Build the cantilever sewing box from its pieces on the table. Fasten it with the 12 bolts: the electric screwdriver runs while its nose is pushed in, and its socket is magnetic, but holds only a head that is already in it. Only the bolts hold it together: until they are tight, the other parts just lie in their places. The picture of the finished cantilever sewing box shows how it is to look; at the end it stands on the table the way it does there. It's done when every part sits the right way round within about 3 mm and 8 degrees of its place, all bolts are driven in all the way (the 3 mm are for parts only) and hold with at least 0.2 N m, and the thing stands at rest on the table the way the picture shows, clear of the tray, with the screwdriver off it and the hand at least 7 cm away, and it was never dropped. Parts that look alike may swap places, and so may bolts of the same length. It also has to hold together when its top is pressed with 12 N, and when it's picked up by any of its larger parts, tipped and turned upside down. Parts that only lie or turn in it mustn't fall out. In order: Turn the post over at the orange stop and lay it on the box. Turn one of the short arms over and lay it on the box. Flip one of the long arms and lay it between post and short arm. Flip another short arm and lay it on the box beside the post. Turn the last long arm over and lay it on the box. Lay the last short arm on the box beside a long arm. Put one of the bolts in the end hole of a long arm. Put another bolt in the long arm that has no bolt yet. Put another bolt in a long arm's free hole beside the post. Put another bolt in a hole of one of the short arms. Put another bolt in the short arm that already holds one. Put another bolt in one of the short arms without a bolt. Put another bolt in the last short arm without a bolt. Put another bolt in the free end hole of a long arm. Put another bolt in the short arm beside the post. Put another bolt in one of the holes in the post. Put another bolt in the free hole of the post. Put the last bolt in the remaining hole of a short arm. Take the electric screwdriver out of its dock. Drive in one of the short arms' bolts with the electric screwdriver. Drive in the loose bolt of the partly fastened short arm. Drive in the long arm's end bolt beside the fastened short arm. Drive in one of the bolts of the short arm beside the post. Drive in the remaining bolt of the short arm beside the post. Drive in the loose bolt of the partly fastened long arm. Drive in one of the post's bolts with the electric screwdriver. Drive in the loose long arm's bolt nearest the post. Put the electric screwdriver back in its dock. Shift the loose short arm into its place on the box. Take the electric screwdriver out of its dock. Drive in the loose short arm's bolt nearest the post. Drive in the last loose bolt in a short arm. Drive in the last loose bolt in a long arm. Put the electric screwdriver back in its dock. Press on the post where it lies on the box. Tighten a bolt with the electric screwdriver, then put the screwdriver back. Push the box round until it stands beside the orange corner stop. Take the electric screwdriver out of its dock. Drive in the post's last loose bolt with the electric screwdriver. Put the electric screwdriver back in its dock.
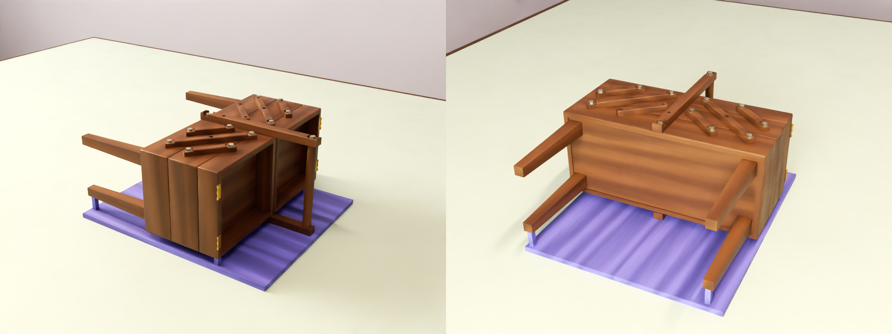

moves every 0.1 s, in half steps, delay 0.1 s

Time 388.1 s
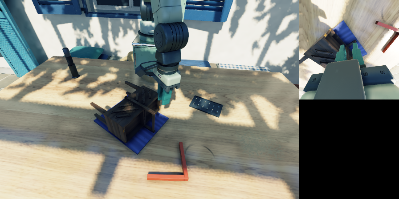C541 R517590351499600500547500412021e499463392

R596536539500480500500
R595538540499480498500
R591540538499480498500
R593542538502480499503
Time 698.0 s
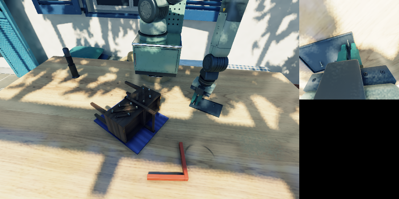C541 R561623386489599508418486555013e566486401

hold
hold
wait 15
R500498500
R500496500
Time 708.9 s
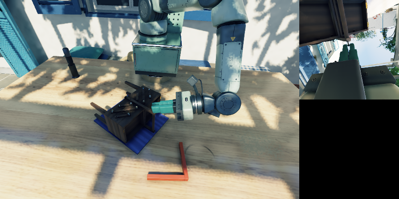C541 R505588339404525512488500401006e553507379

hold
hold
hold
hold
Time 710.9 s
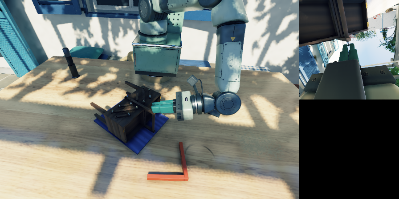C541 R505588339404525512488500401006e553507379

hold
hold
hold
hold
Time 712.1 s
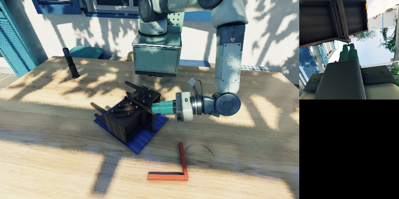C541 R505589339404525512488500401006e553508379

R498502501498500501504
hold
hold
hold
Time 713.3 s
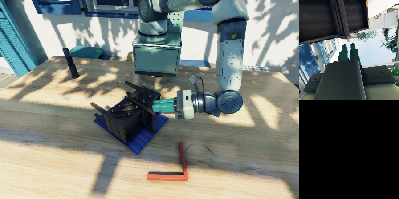C541 R506587340405527514485499401010e552505380

R563500532491546472500
R570508535487552470500
R571514537484552470500
R572518538483554471500
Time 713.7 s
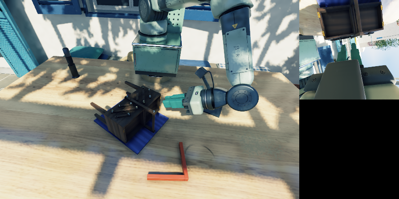C541 R518586346420545539456499410014e547502378

R573522537479554473505
R573526537476556475504
R573526537473556477500
R571526537472554480500e488456515
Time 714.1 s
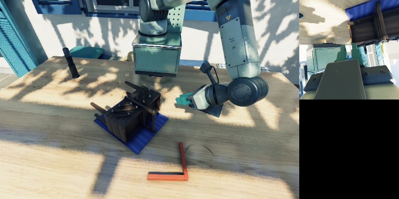C541 R533591354449565556426499433019e542497377

R572526538470554481500
R571528537470554484503
R571528537469554490500
R572530536468554492504
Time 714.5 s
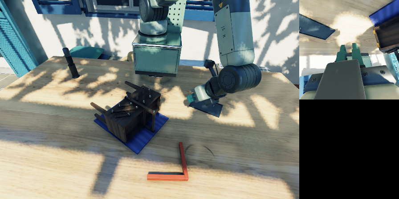C541 R547596362480581554406500466018e541488381

R572532536467552494500
R570532535464552497500
R569534538465552502500
R570538540467552505503
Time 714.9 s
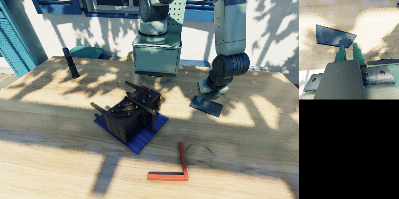C541 R562603370501593537400500503022e544480388

R570542540468552507500
R571546537468552510500
R562546531472546512500
R552546527476540511500
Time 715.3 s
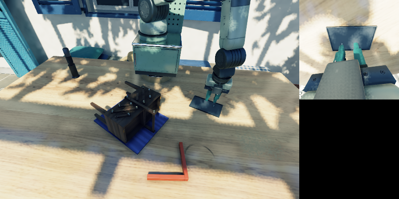C541 R577612378505599513408500540025e557479398

R538538520484528508500
R522526512492516506500
R511514502497506502500
R504506502498502501500
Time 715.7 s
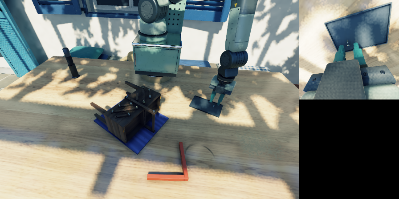C541 R585619382501600501419500558025e571485409

hold
hold
hold
hold
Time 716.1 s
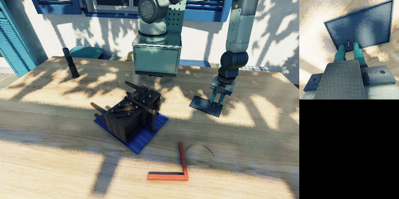C541 R585620382500600500419500559025e572485409

hold
hold
hold
hold
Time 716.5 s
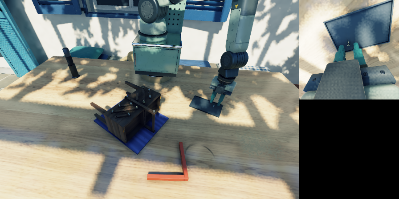C541 R585620382500600500419500559025e572485409

hold
hold
hold
hold
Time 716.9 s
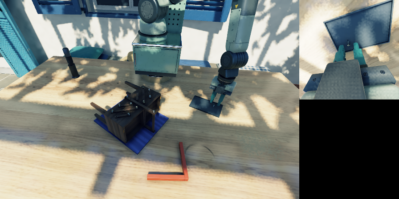C541 R585620382500600500419500559025e572485409

hold
hold
hold
hold
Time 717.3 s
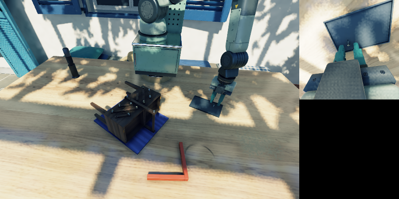C541 R585620382500600500419500559025e572485409

hold
hold
hold
hold
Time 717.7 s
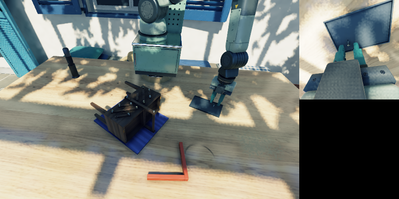C541 R585620382500600500419500559025e572485409

hold
hold
hold
hold
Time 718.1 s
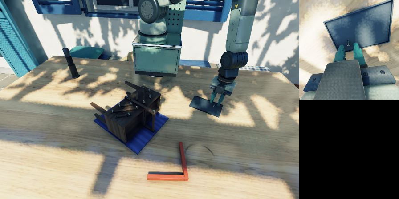C541 R585620382500600500419500559025e572485409

hold
hold
hold
hold
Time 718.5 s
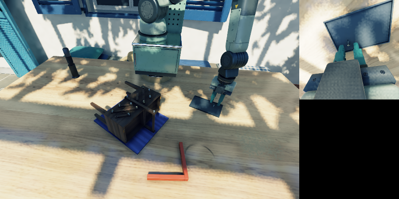C541 R585620382500600500419500559025e572485409

hold
hold
hold
hold
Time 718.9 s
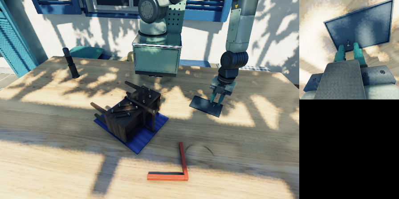C541 R585620382500600500419500559025e572485409

hold
hold
hold
hold
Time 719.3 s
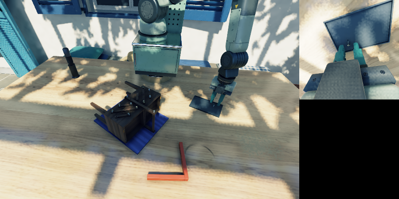C541 R585620382500600500419500559025e572485409

hold
hold
hold
hold
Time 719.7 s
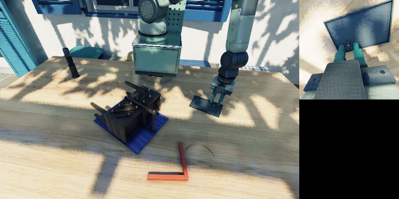C541 R585620382500600500419500559025e572485409

hold
hold
hold
hold
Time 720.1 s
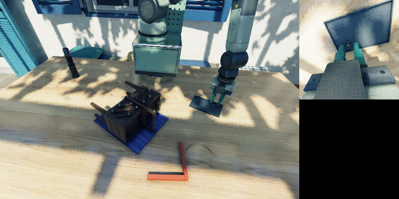C541 R585620382500600500419500559025e572485409

hold
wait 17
R500502500500500500496
R500504500
R502506499500502500490
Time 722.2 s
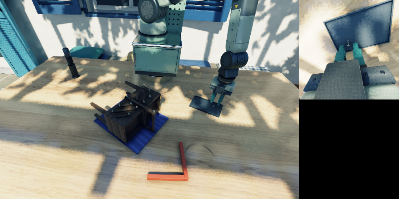C541 R585620382500600500419500559021e572486409

R501510497
R499512498500502500500
R500512500
R500508500
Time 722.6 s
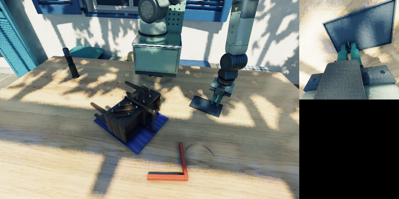C541 R585622382500600500420500560013e572487408

R500506500
hold
R502502499
R502500499500500500487
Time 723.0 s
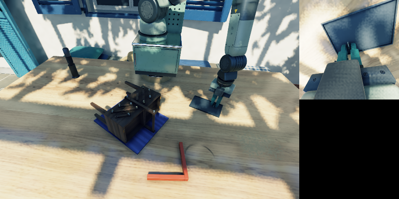C541 R585623382500600500420500560013e573488408

hold
hold
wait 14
R500498500
R500494500
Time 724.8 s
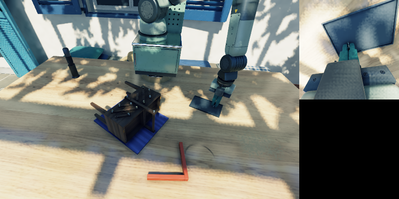C541 R586623382500600500420500560006e573488408

R498492501
R497486499
R496478498
R487464495503494498500
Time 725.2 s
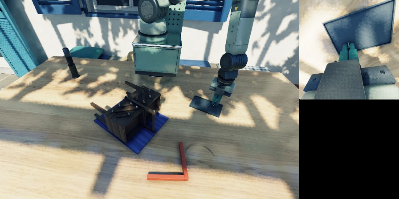C541 R585621382500600500420500560006e572487409

R472446490508486494500
R456432481512480492500
R440430475517472489500
R428436472521464488500
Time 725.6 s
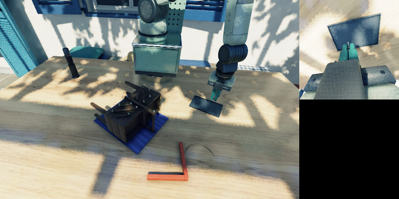C541 R579609379504600506414501551006e563478406

R417442467527460489500
R414448462529458490500e419486456
R409456462530456491500
R407462462532454493500
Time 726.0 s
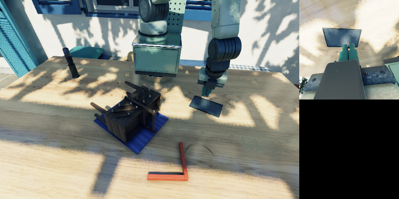C541 R561598372507596526403501524006e543470396

R404466461532452498500
R403468460533452499500
R397472458534450504500
R394474458536450507500
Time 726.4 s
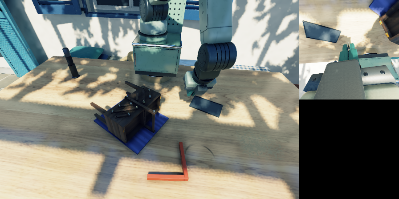C541 R541590364497588548400501491006e533474387

R396476457536448510500
R393478456535446513500
R394480458532448515500
R396484457530448519500
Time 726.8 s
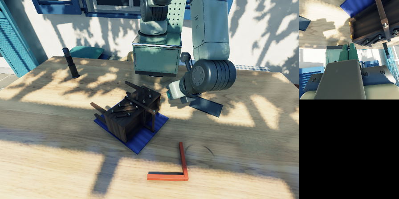C541 R519585355470572562411502455006e528485378

R395488455529446521500
R396492457527446525500
R393494456525446526500
R396498457522446529500
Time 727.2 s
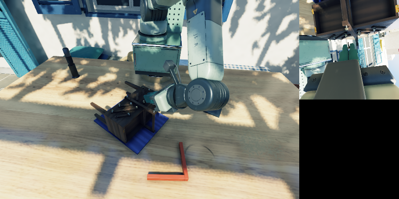C541 R497582346438553558432502426006e528496373

R399504457517448529500
R407512459515450529500
R424524467511458524500
R447530475507468517500
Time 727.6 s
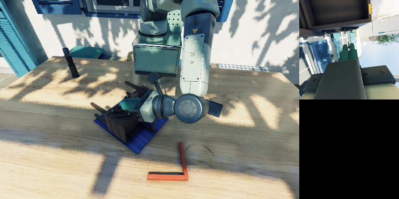C541 R477583337413532538460502408006e531504370

R471526486502482511500
R489518491501492504500
hold
hold
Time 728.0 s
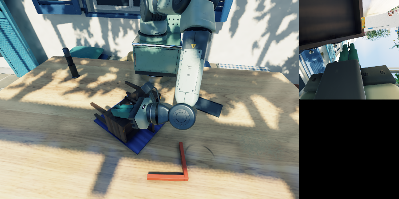C541 R471587334408525529470502404006e532510369

hold
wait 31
R500502500
R500506500
R500508500
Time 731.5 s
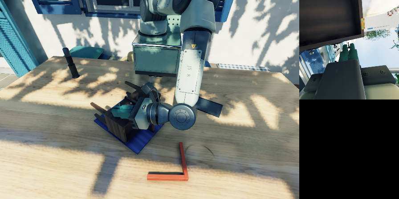C541 R472588334408525529471502404006e532510369

R500508500500498500500
R500506500
R500506500
hold
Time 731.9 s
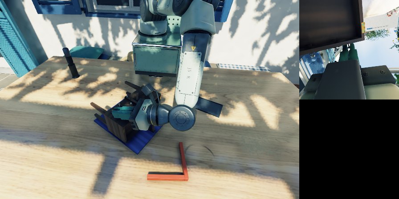C541 R472589334407525528471502404006e532511369

R500504500
hold
R500504500
hold
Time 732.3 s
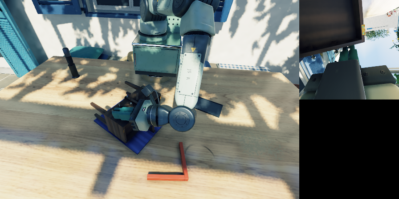C541 R472590334407525528471502404006e532512369

hold
hold
hold
hold
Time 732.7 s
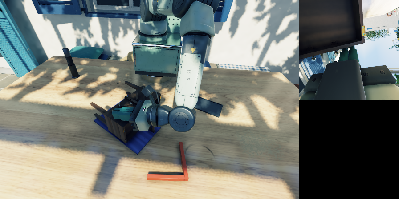C541 R472590334407525528471502404006e532512369

hold
hold
hold
hold
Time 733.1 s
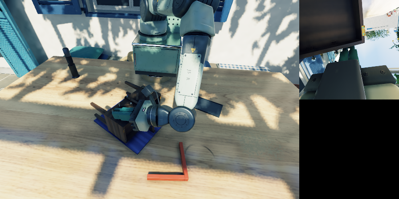C541 R472590334407525528471502404006e532512369

hold
hold
hold
hold
